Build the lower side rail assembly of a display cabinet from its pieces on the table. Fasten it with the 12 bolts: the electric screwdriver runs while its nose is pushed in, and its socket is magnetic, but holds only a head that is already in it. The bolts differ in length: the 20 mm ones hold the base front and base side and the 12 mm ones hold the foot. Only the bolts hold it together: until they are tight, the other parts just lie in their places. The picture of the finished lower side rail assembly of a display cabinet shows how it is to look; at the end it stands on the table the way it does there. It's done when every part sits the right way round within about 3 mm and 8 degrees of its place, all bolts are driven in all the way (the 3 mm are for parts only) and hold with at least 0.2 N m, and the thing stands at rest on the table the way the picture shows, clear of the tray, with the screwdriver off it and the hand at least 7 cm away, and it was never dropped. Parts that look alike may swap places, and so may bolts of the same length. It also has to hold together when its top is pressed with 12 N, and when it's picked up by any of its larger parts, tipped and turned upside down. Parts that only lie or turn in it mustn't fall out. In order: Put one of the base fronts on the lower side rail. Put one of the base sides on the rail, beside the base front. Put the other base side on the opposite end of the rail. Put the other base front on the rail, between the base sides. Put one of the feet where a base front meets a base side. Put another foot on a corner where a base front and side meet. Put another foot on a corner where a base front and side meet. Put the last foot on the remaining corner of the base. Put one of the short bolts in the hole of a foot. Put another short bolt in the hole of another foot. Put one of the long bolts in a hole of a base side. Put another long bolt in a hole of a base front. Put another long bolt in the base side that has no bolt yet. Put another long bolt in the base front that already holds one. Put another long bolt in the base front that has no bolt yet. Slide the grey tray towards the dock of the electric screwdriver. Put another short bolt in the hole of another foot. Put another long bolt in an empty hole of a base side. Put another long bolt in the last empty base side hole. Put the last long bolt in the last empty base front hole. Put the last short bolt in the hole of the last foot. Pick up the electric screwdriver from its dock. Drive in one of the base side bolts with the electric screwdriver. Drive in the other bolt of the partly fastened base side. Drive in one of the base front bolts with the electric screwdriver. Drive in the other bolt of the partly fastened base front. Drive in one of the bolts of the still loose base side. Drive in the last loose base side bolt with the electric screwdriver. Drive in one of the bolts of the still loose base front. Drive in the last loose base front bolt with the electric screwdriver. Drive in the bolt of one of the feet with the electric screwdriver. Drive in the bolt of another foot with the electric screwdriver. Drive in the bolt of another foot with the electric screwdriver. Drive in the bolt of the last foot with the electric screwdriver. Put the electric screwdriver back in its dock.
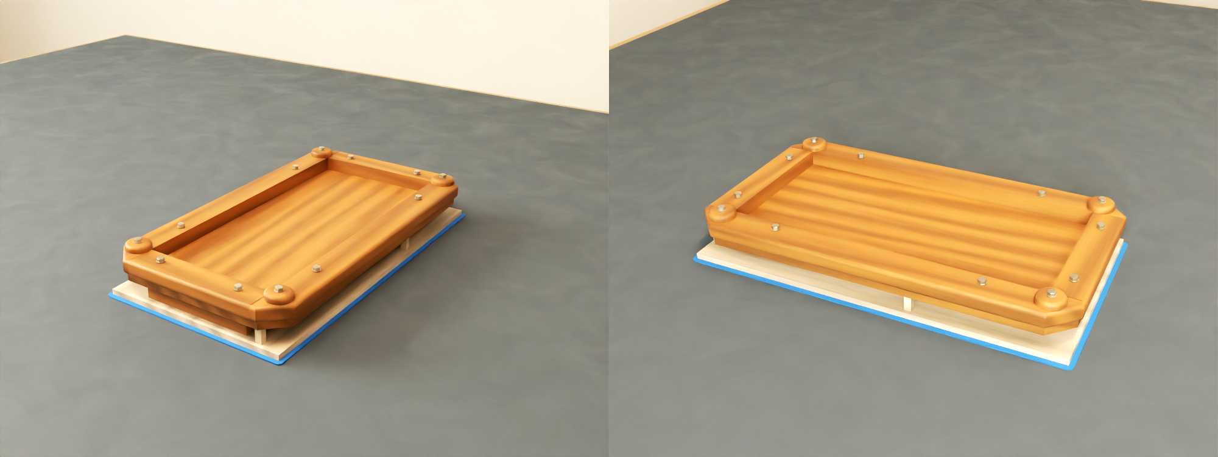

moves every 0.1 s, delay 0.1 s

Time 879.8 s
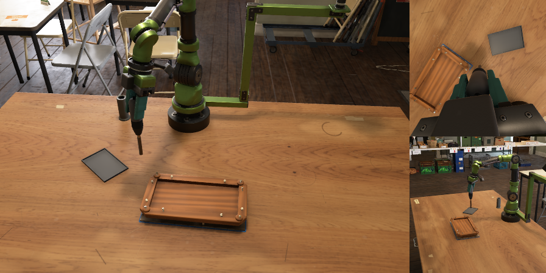C537 R454644460482597482430500572036e486574541

R514503466500487500500
R509504476500490500500
R505506486499494500500
R501507494
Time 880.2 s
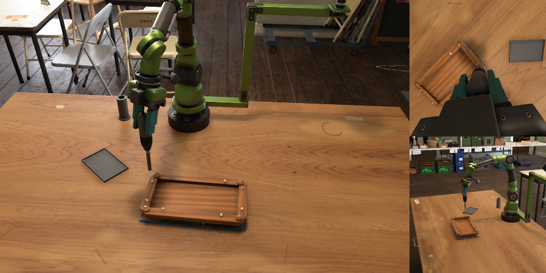C537 R460647447485597480419500558036e483575533

R500506499
R499504501
R499503500
hold
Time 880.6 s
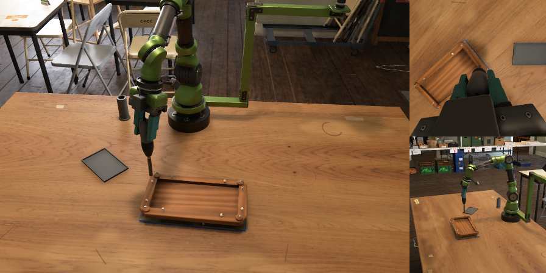C537 R460649446486597479418500557036e483576532

hold
hold
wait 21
R501501501
R502505502
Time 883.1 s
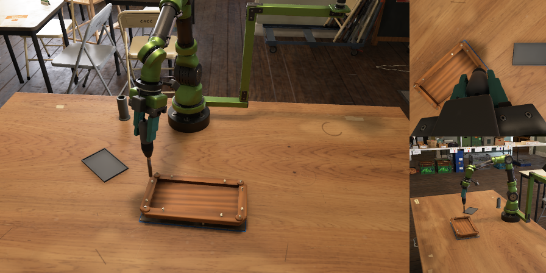C537 R460650446486597479418500558036e483576532

R502507502
R501507501
R500507501
R500505500
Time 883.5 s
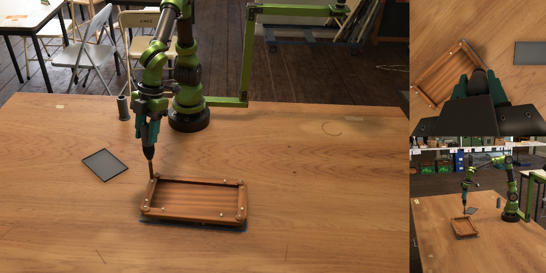C537 R461654447485597479418500557036e483576532

R500503500
R500502500
hold
hold
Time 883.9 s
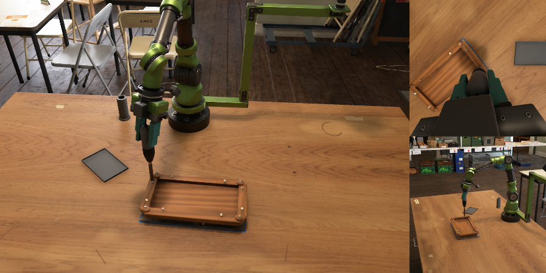C537 R461655447486597479418500558036e483576531

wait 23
R500500500
R500501500
R500501500
R500501500
hold
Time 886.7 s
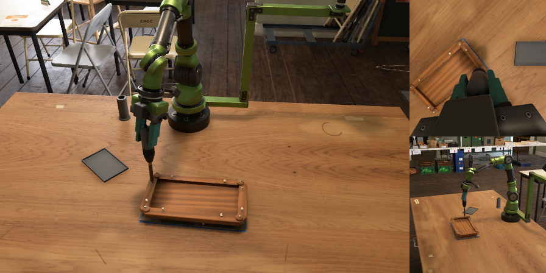C537 R461655447485597479418500558036e483576531

R500500501
hold
R501500501
R501501501
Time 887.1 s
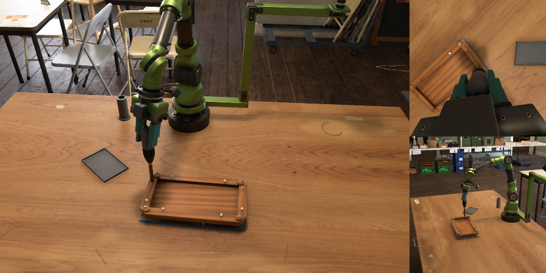C537 R461656447486597479418500558036e483576531

R501502501
R501503501501500500500
R501504501
R500504501
